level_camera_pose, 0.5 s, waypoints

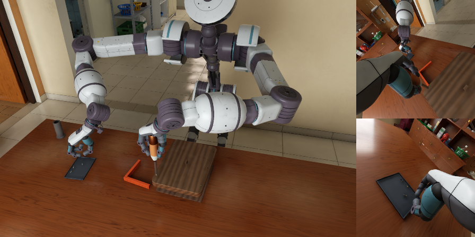R -489 941 1075, 0 100 0, -97 0 -26, 0, tips 24 43 134, 27 73 136, 9 54 92. L -107 746 867, 3 100 -4, 81 -5 -59, 25, tips 21 -34 153, 34 -79 154, 8 -79 154. Base. Camera 971, -1 56 83, 100 2 0
R378735519500600500403500474000t500500500i500500500m500500500 L473686467503600496581495441025t500500500i500500500m500500500 B500500500

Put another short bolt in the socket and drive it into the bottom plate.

R378735519500600500403500474001i500499499 L473687467503600496580496441010t501475492i498512496m500510496
